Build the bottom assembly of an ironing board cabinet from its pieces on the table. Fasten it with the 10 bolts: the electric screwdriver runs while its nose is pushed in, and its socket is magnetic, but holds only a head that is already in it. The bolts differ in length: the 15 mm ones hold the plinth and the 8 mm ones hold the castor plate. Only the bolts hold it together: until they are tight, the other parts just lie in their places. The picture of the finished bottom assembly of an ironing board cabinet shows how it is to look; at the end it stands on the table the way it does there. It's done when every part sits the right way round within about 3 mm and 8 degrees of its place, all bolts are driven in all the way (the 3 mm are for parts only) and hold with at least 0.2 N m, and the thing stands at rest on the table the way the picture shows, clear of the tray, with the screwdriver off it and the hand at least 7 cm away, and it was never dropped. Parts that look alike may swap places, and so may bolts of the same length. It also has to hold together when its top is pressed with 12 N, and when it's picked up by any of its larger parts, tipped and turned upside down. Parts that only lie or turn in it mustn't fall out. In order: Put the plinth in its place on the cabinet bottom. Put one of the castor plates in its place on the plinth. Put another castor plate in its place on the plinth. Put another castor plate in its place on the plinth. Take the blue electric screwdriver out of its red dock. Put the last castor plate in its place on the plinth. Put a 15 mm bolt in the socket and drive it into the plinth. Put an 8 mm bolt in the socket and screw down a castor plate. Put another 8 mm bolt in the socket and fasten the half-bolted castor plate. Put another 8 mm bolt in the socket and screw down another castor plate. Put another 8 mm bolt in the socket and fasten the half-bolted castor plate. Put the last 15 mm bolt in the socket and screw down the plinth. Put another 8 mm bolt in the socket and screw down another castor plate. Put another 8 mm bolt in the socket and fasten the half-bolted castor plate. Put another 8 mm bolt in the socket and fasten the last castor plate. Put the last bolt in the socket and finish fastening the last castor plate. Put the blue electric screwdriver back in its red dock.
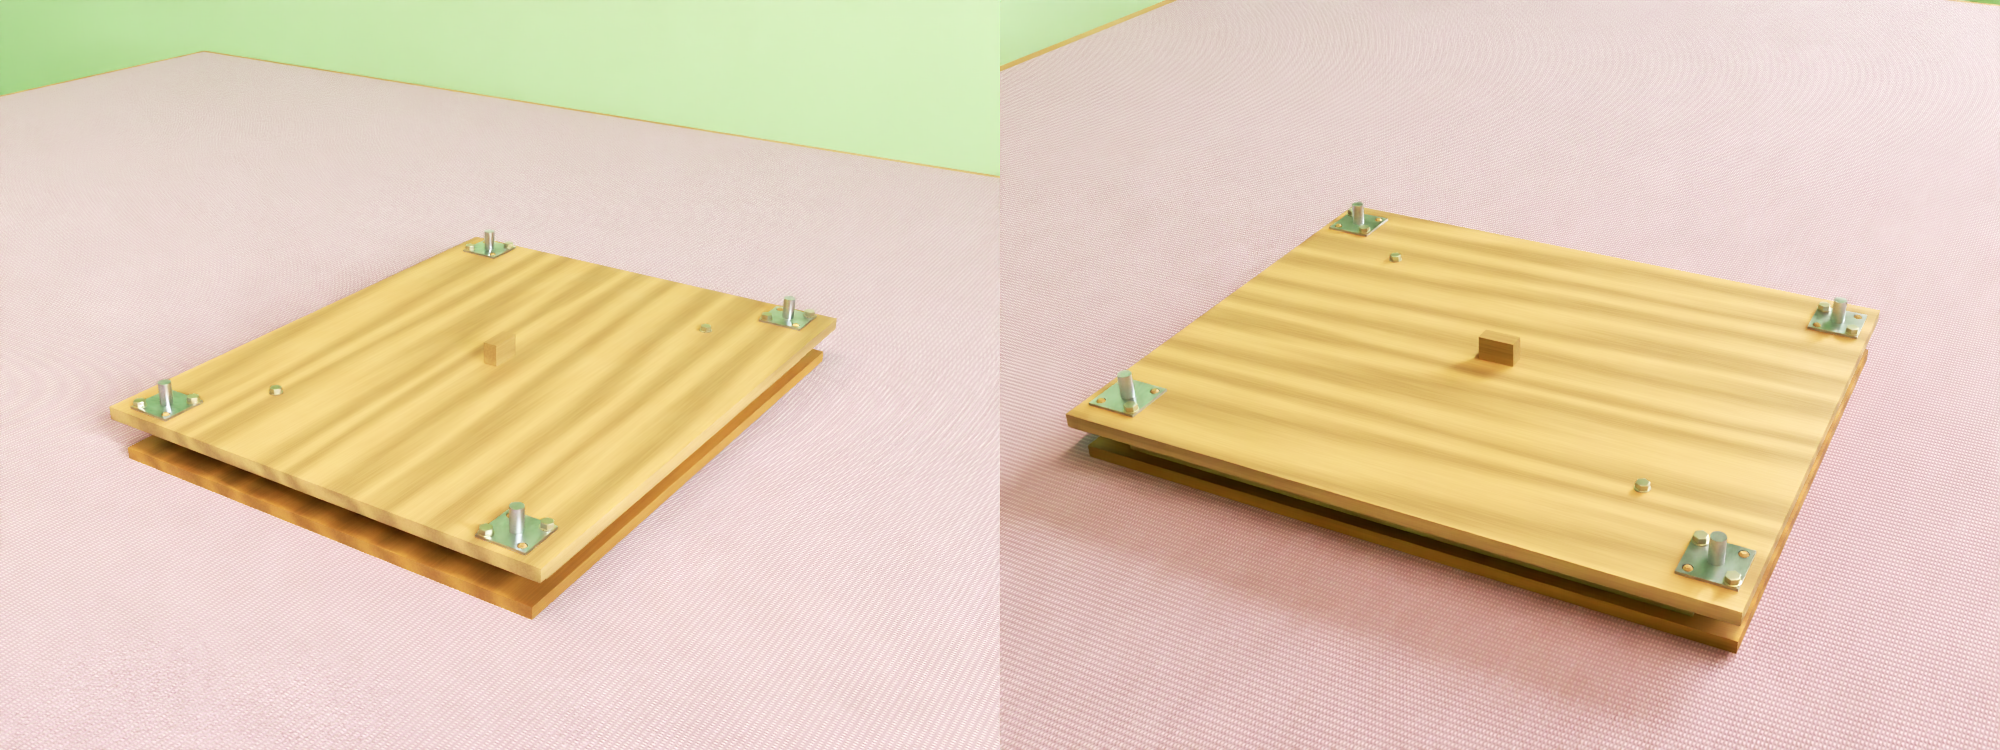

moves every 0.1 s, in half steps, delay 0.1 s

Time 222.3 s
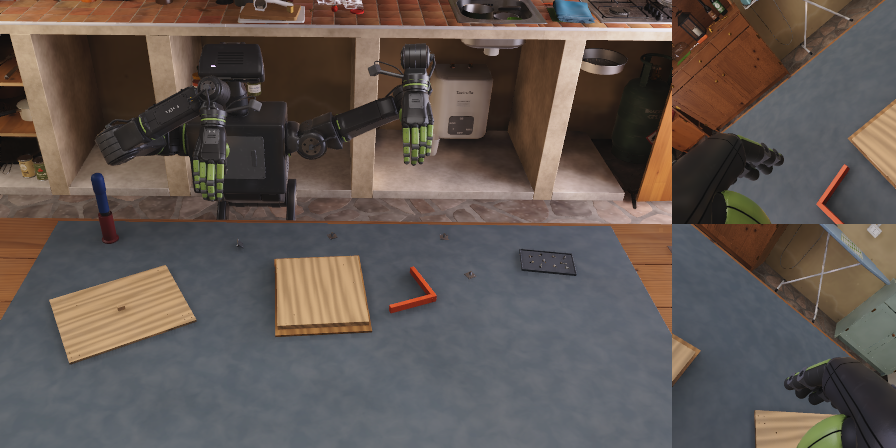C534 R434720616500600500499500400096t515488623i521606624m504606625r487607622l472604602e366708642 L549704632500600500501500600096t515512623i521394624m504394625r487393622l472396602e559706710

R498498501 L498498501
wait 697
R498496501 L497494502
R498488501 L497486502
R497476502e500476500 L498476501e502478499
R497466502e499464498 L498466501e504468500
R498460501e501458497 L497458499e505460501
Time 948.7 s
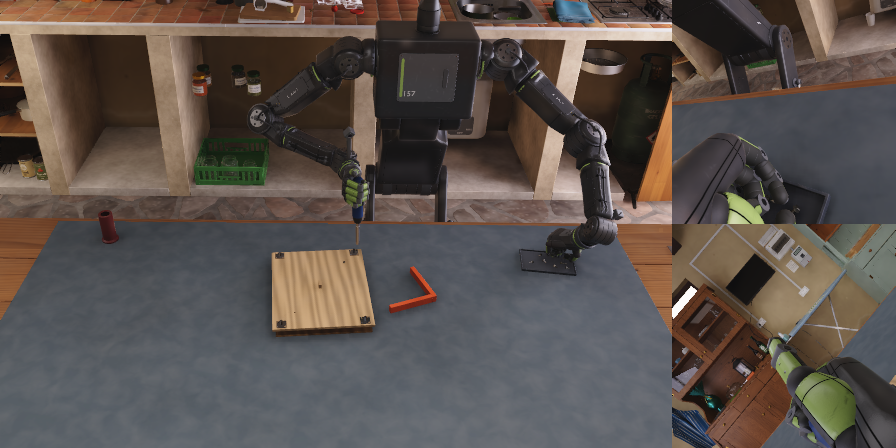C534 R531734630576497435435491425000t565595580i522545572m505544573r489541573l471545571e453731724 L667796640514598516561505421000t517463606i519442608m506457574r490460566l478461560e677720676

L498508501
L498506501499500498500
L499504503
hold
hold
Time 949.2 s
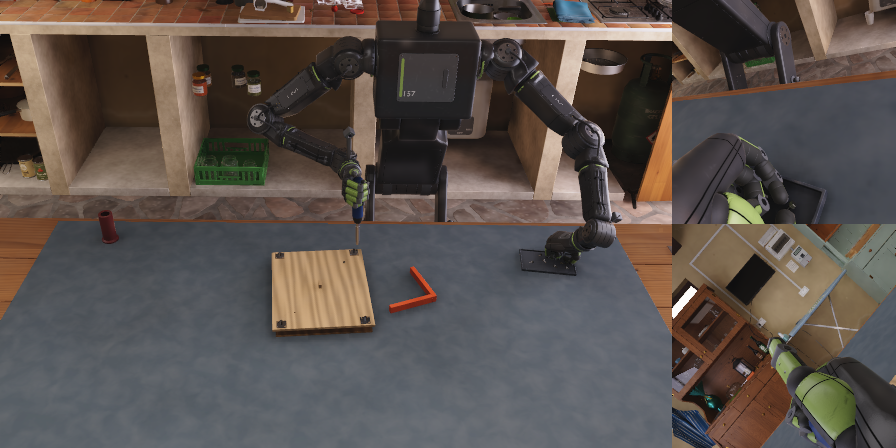C534 R531734630576497435435491425000t565595580i522545572m505544573r489541573l471545571e453731724 L667797640515598516561504421000t518463606i519442608m506457574r490460566l478461560e676721676

hold
hold
hold
hold
hold
Lt500500501
hold
hold
Lt500501501
hold
hold
hold
hold
Lt499501502
hold
hold
hold
Lt500501501
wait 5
Lt500502501
hold
hold
Lt500497501i500505500
Lt500496500
Li500505500
Lt500497500
Lt500502500i500501499
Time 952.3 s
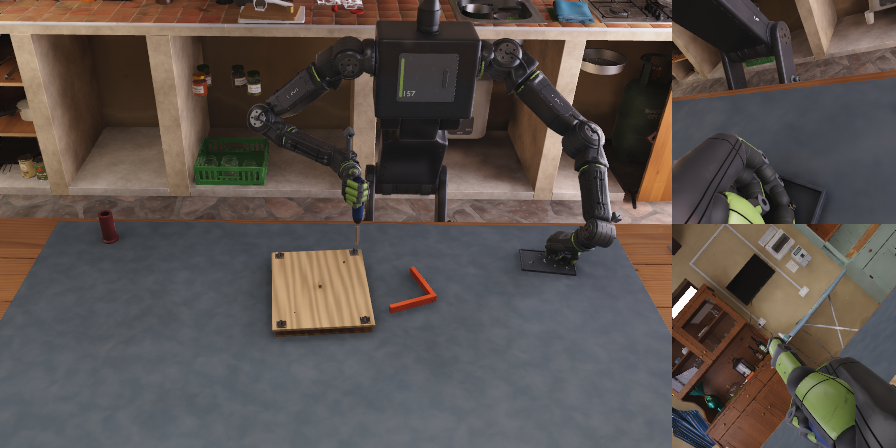C534 R531734630576497435435491425000t565595580i522545572m505544573r489541573l471545571e453731724 L667798640515598516561504421000t518460606i519447608m506457574r490460566l478461560e676721676

Lt500501500m500500499r500500499l501500499
Li500502499
Lm500500498l500499498
Lr500500499
hold
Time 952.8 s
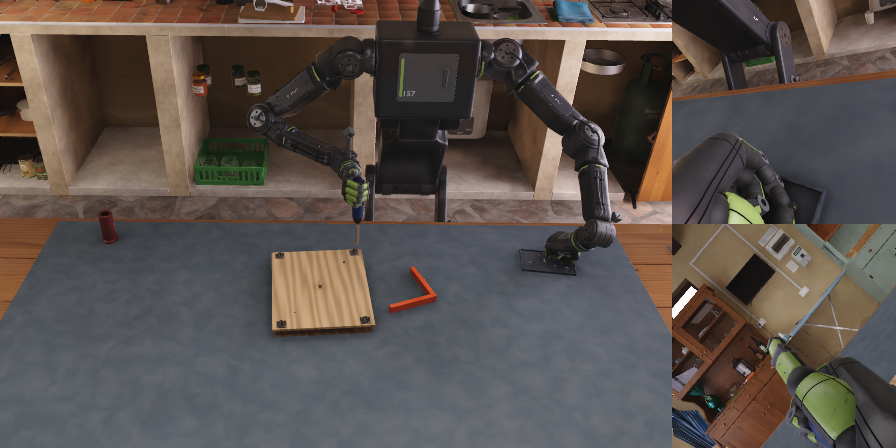C534 R531734630576497435435491425000t565595580i522545572m505544573r489541573l471545571e453731724 L667798640515598516561504421000t518461606i519447608m506457573r490460565l479461559e676721676

hold
hold
hold
hold
hold
hold
hold
hold
hold
hold
hold
hold
hold
hold
hold
hold
Lt500499500
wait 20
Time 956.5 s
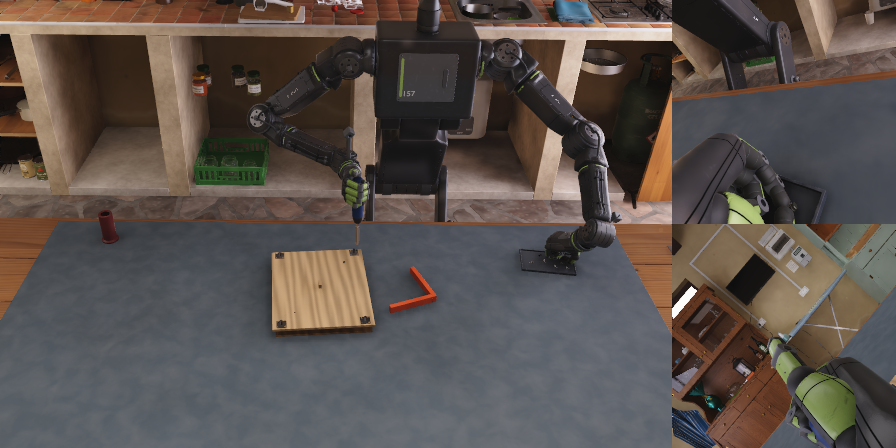C534 R531734630576497435435491425000t565595580i522545572m505544573r489541573l471545571e453731724 L667798640515598516561504421000t518461606i519448608m506457572r490460564l478460558e676721676

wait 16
Lm500500499r500500499
Ll501500499
Lm500500499r500500498
Lm500500499
hold
L501498502m500500499
L499496503
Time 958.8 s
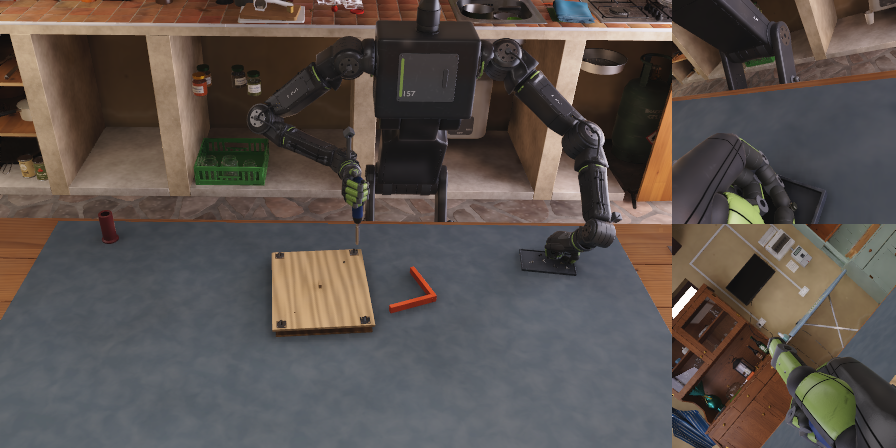C534 R531734630576497435435491425000t565595580i522545572m505544573r489541573l471545571e453731724 L667798640515598516561504421000t518461606i519448608m506457570r491460562l479460557e676721676

L499494503
L498492501
L498490501
Ll500500499
L501494502
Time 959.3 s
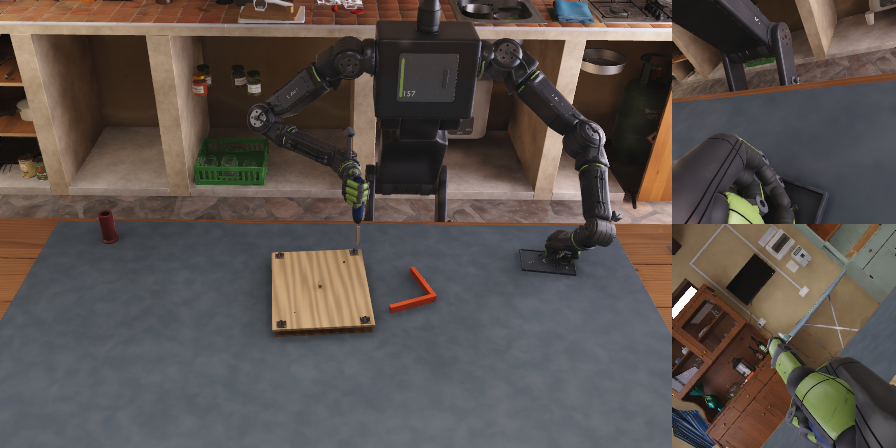C534 R531734630576497435435491425000t565595580i522545572m505544573r489541573l471545571e453731724 L666797640515598516561504421000t518461606i519448608m506456570r491460562l479460557e676720676

hold
hold
hold
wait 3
L498492501
L498488501
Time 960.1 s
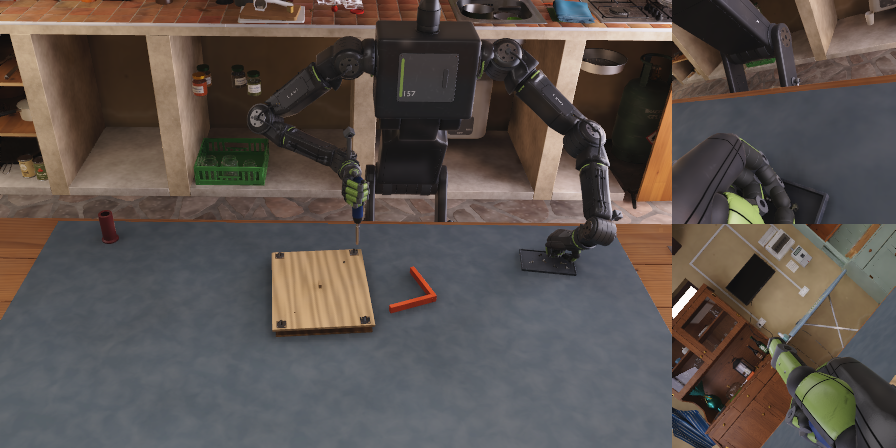C534 R531734630576497435435491425000t565595580i522545572m505544573r489541573l471545571e453731724 L666796640515598516561504421000t518461606i519448608m506456570r491460562l479460556e677720676

L501490502l500500501
hold
hold
hold
hold
hold
hold
hold
hold
hold
hold
hold
hold
hold
hold
Lm500500501
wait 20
L498502501m500500499
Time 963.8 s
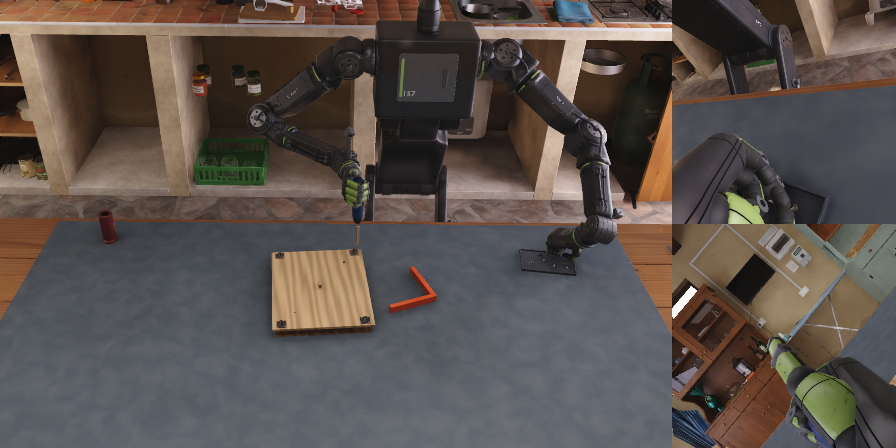C534 R531734630576497435435491425000t565595580i522545572m505544573r489541573l471545571e453731724 L667795640515598516561504421000t518461606i519448608m506457571r491460562l479460557e677720677

L498506501
L499508503
L499506503l500500499
L499506503i500500499
Li500499500m500500502r500500502l500500501
